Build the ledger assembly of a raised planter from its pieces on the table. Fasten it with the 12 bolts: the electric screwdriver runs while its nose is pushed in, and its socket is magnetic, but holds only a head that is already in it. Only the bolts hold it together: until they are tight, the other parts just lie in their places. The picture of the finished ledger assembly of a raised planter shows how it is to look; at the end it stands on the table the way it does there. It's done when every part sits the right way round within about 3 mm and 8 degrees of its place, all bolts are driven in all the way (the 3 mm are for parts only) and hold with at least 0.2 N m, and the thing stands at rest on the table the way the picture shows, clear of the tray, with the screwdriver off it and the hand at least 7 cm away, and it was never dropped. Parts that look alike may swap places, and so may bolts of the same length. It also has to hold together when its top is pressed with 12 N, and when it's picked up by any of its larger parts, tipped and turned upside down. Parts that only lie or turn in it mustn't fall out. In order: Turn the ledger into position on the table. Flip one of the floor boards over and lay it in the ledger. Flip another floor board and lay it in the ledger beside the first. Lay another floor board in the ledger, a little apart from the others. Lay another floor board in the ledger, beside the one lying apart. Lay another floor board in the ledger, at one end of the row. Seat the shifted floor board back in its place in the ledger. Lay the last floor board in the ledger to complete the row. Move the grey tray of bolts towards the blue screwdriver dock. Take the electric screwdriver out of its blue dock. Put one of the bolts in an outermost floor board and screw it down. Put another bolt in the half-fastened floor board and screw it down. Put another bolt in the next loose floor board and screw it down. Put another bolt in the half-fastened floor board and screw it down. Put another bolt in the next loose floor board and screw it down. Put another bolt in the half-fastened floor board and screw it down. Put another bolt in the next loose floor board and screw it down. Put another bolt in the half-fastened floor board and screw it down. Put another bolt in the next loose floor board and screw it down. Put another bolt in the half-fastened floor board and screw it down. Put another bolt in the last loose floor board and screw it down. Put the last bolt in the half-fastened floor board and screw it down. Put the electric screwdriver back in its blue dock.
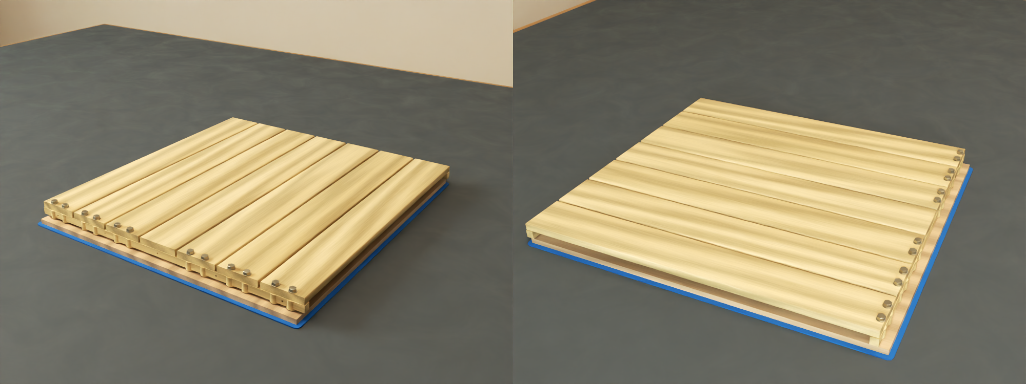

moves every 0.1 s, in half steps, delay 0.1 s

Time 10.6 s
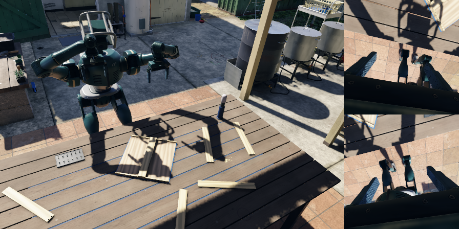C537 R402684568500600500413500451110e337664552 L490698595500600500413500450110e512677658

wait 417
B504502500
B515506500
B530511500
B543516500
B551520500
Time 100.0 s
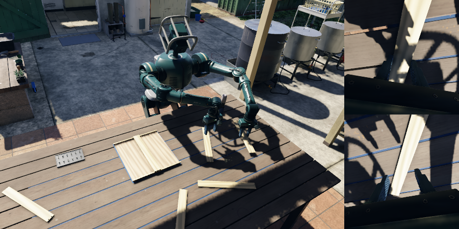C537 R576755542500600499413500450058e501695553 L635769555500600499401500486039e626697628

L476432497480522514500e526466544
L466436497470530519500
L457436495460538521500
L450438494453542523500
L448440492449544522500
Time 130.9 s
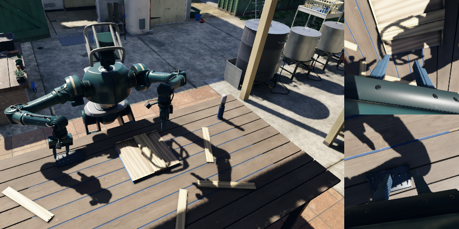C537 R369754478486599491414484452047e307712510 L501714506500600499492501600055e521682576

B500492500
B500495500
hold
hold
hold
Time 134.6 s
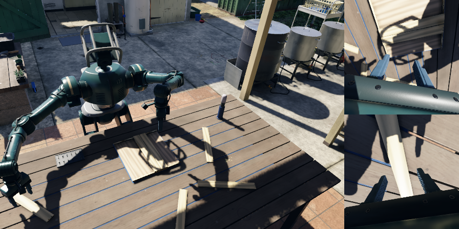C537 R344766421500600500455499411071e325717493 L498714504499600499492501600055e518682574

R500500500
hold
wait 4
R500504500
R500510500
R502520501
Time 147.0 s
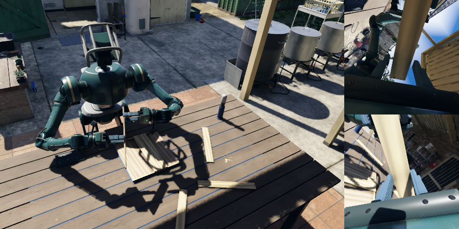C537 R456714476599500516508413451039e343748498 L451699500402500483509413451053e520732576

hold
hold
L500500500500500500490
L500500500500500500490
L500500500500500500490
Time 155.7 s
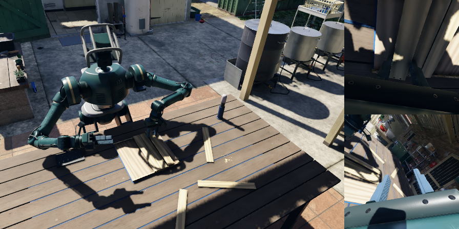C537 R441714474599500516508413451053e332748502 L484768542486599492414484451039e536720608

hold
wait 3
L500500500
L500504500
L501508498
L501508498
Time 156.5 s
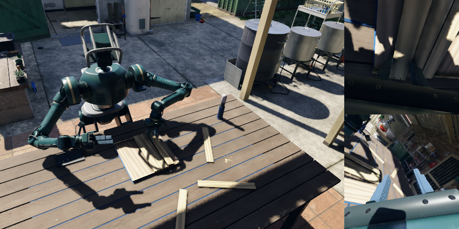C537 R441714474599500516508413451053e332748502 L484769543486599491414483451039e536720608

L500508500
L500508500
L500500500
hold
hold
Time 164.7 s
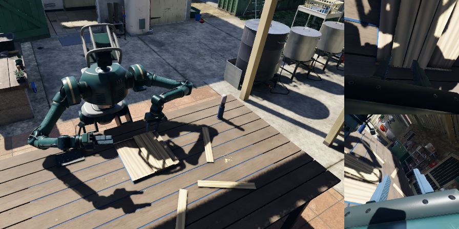C537 R441714474599500516508413451053e332748502 L485756542486599491414483451047e536716607

L500486500
hold
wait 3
B500501494
B499504480
B497507462
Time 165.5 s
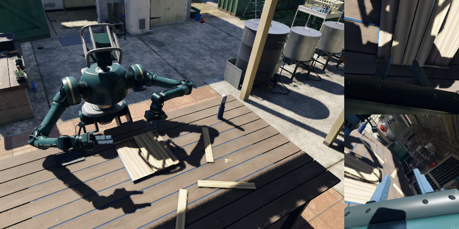C537 R440714474599500515507413451053e330748504 L484754542486599491414483452047e537715604

B496510447
B496511438
B497512438
B497510444
B498507460
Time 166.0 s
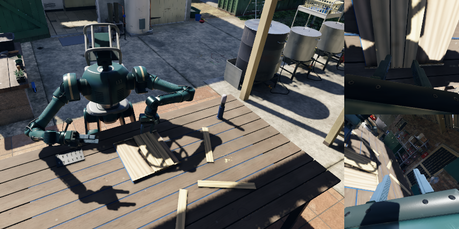C537 R420714473600500497499413450053e318748521 L476754532484599494407483468047e539715585

B499504480
hold
hold
hold
hold
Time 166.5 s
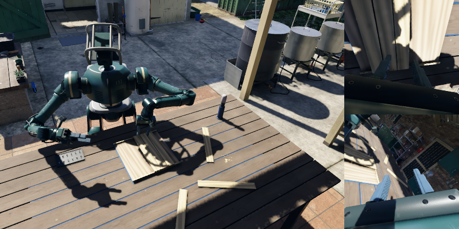C537 R412714473599500490495413451053e314748529 L472754528484599495405483475047e539715577

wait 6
L501500498500498500500
L510500498500492500500
L522498496503482500505
L541496493506468500500
L556494490508454499503
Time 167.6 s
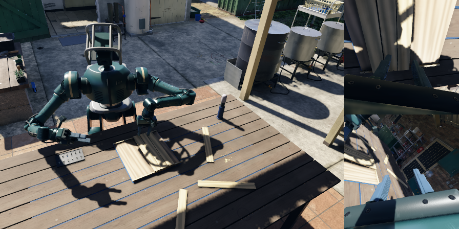C537 R412714473599500490495413451053e314748529 L474753528484599495406483469049e539715578

L573494489510442498500
L584494486511432499500
L588498484511430499500
L590500485510428498504
L590500485508428497500
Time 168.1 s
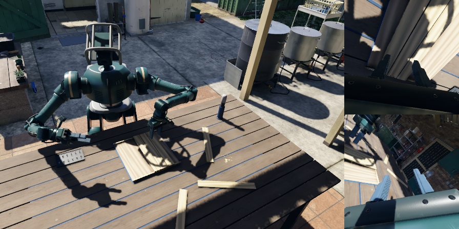C537 R412714473599500490495413451053e314748529 L493752525487599496435488425052e542713587

L590502485508428497505
L589504482510428498500
L588508484508428497500
L587510483507428498500e502492507
L588510484505428497504
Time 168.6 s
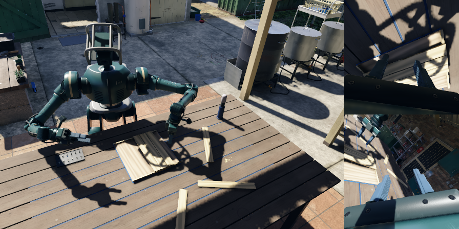C537 R412714473599500490495413451053e314748529 L518753520492600498500498400058e544712593

L588510484505430497500
L588514484507430495500
L589518482505428497500
L588518484504428495504
L585520484504428495500
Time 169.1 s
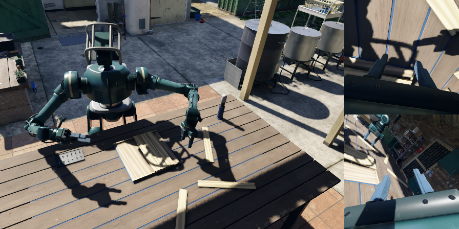C537 R412714473599500490495413451053e314748529 L542757516495600499561502421066e543712591

L587522483504428495500
L587524483504430495500
L588526484502430494500
L580526484501436496500e487498463
L569522488501446496500
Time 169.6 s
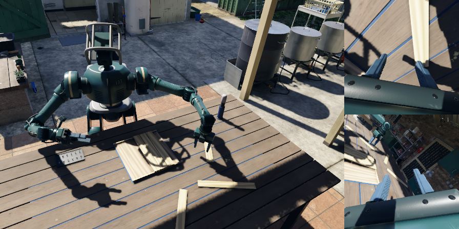C537 R412714473599500490495413451053e314748529 L564763512498600500596502473066e541714582

L549512489501460496500
L531508492500474497500
L515504495498488499500
hold
hold
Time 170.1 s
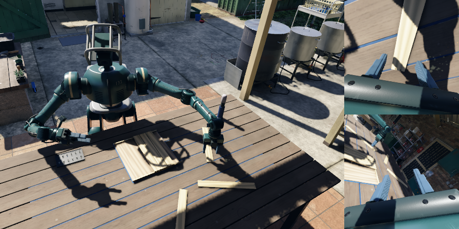C537 R412714473599500490495413451053e314748528 L574766510500600501600500500066e538713576

hold
hold
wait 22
L499506502
L499514502
L499524502
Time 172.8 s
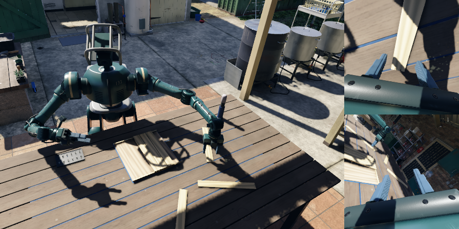C537 R412714473599500490495413451053e314748528 L574767510500600501600500500066e539714577

L499530502498498499500
L499528502
L500520503
L499510502
hold
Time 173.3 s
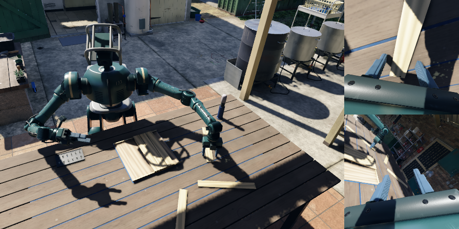C537 R412714473599500490495413451053e314748528 L573773511500600500600500500066e539716578

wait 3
L500504500
L501508498
L501510498
L500508500
L500510500
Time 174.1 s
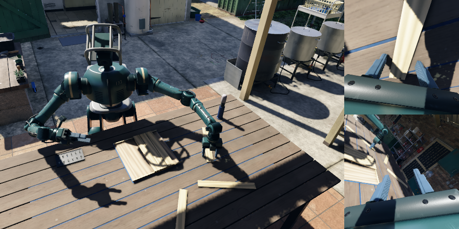C537 R412714473599500490495413451053e314748528 L573774511500600500600500500066e539717577

L500500500
hold
hold
hold
hold
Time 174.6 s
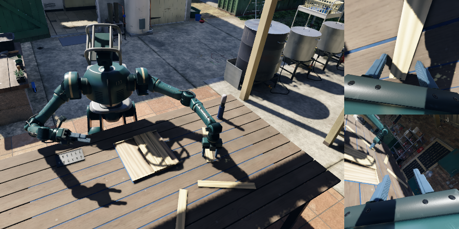C537 R412714473599500490495413451053e314748528 L573774511500600500600500500066e539717577

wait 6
L500500500500500500488
L500498500
L500496500500500500475
hold
hold
hold
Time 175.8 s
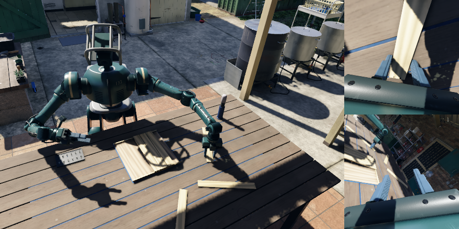C537 R412714473599500490495413451053e314748528 L573774511500600500600500500041e539717578

L500500500500500500487
hold
hold
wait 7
L500498500
L498492499
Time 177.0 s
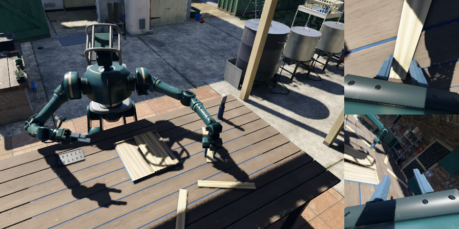C537 R412714473599500490495413451053e314748528 L573774511500600500600500500039e539717578

L498478499
L498464499
L493450502501506498500
L482444503501512498500
L462446504501524498500
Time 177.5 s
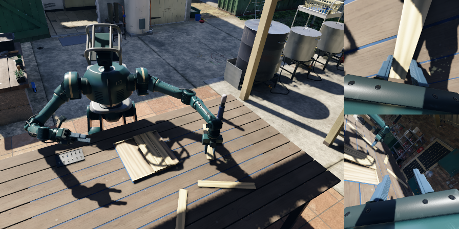C537 R412714473599500490495413451053e314748528 L572766511501600500600499498039e539715578

L444454507503536500500
L424468508503548500500
L409478511503560500500
L399488513504566498500e509494526
L396490513504566498500
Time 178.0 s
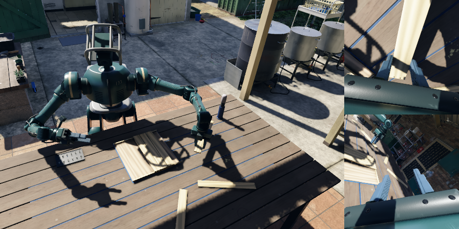C537 R412714473599500490495413451053e314748528 L554756513503600501591497458039e542712585

L397492511506566500500
L397494511506568500500
L397498511506568500500
L396500513506568500500
L397500511507566501500
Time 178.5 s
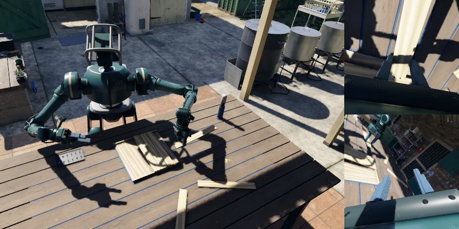C537 R412714473599500490495413451053e314748528 L528755516506600502551498414039e543712587

L397502511507566501500
L397504511506566500500e487498463
L394508509506566500500
L397508509507566501500
L400512511507566501500
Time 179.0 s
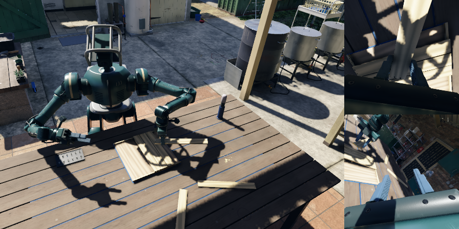C537 R412714473599500490495413451053e314749528 L498756519508600503487504401039e539713576

L399514513508566499500
L400516514508564499500
L399518513509564502500e462492437
Re500494503 L399522510509564502500e454484437
L411520508507558501500
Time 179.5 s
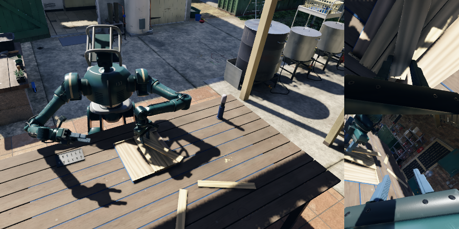C537 R412714473599500490495413451053e314749528 L472761522511599505434511426039e529713560

L421518508506552502500
L441518507504538501500
L459510504504524501500
L479504503502514501500
hold
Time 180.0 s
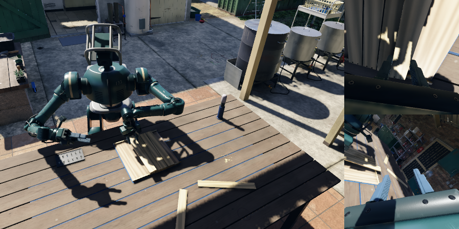C537 R412714473599500490495413451053e314748528 L458764524511599506415513450039e521714551

L500500500
L500500500
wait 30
L499502502
L499506504
L498512509501500498500
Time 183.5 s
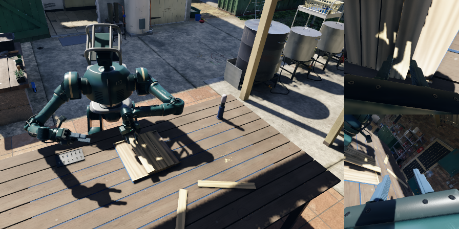C537 R412714473599500490495413451053e314748528 L458764524511599506414512451039e520715551

L496516510
L495516512
L496512510
hold
L500502503
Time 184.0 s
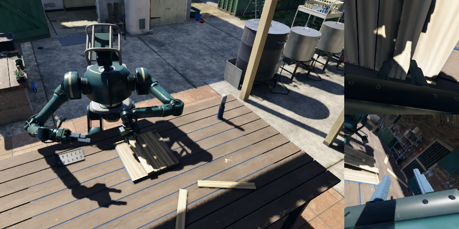C537 R412714473599500490495413451053e314748528 L457768526512599506414513451039e520716551

hold
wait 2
L501502498
L501504498
L501506498
L500506500
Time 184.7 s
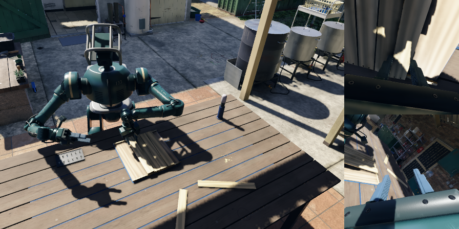C537 R412714473599500490495413451053e314748528 L457769527512599506414513451039e520717551

L500508500
L500508500498500499500
L500500500500500500500
hold
hold
hold
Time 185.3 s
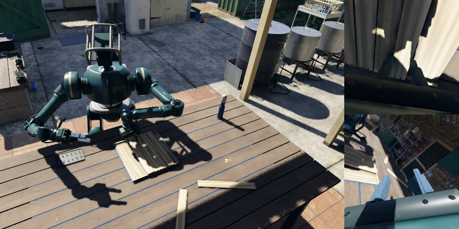C537 R412714473599500490495413451053e314748528 L457769527512599506414513451039e520717551

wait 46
L500500500500500500514
hold
L500500500500500500508
hold
hold
hold
hold
hold
L500498500
L500490500
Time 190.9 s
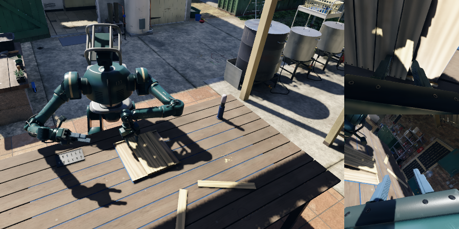C537 R412714473599500490495413451053e314748528 L457769527512599506414513451047e520717551

L500482500
L500468500e500474497
L500456500e501454496
Re500500500 L500448500
L502446501
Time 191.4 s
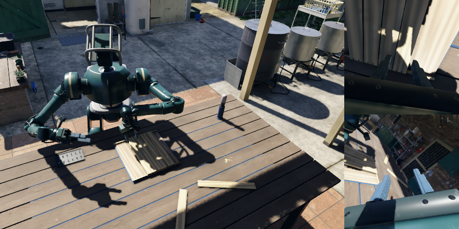C537 R412714473599500490495413451053e314749528 L457762527512599506414513451047e520712551

L500452500e500456500
Re500502500 L500472500
L501484498e499474502
L502496501
hold
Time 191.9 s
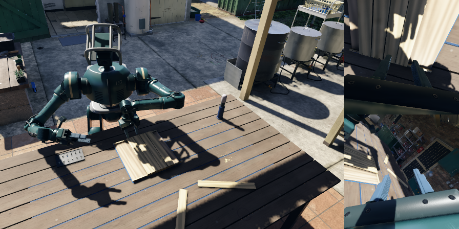C537 R412714473599500490495413451053e314748529 L457753527512599506414513451047e520704551

hold
hold
B500500497
B498499485
B494498467
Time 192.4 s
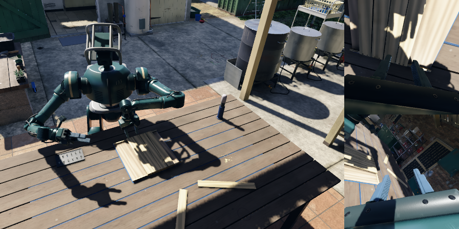C537 R412714473599500489495413451053e313748529 L457753526512599506414513451047e520702551

B491497450
B489496440
B489496437
B490497442
B493498456
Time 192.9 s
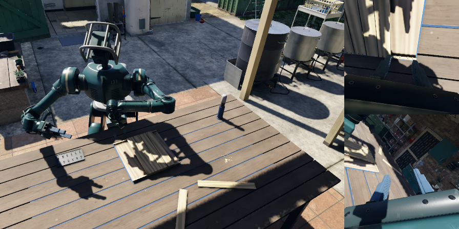C537 R381714481595500469484413453053e296748556 L436753523513599503405513470047e503702533

B496499473
B498499487
B498498484
B497497468
B495496450
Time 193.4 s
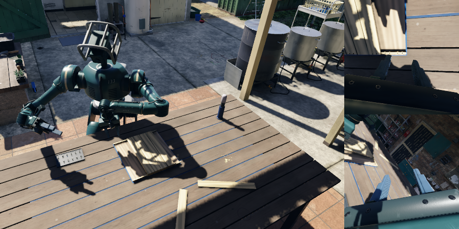C537 R371714484592500462481413454053e293748564 L429753523513599502403513477047e497702529

B493496439
B492495437
B493495442
B495496454
L500500500 B497498473
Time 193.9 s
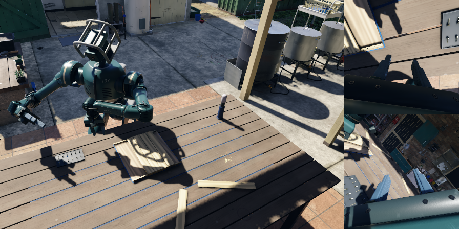C537 R341714499582500442471413460053e282748596 L406753524513599499401513499047e473702514

hold
hold
hold
hold
hold
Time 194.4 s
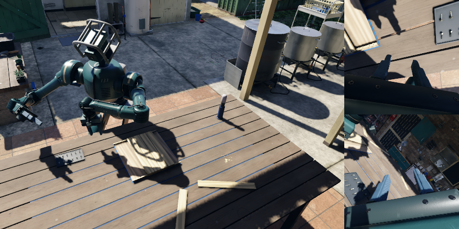C537 R339714500581500441471413460053e282748598 L405753524513599499401513501047e472702513

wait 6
L507498495499496502500
L516498490496488502505
L534494476493476502500
L551492465490466502500
L568490453486454504500
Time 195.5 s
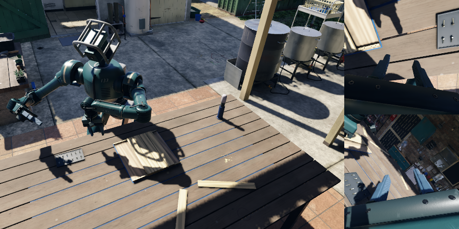C537 R339714500581500441471413460053e282748598 L408753522512599498401512492052e476702514

L581490446485446505500
L587490443483442507500
L588492441482440508500
L585494442484442510505
L588496439485442511503
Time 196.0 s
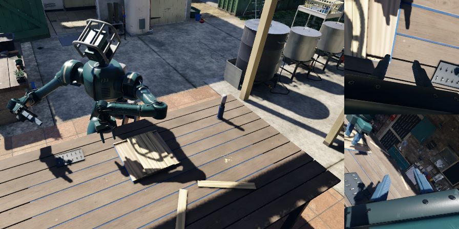C537 R339714500581500441471413460053e282748598 L429750508510599490416503446052e497702524

L588498439485442511500e565502556
L587498440485442511500
L587498440485440514500
L587500443484442515504
L588504441486442517500
